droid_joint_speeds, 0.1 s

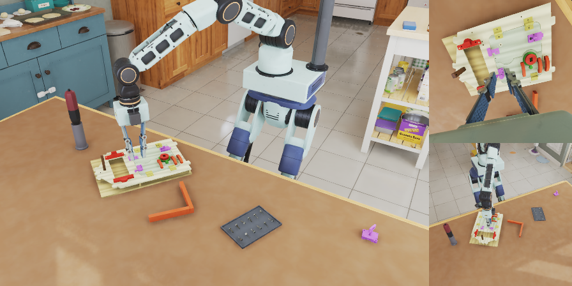R joints 5 59 -25 68 26 58 89, 627 -202 82, 0 1 -100, -84 54 0, 25. Torso joints 346. Base. Camera 1342 561 773, -71 -46 -54, -54 84 0

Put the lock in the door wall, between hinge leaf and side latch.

[0.00, 0.00, 0.00, 0.00, 0.00, 0.00, 0.00, 0.82, 0.000, 0.000, 0.000, 0.00]
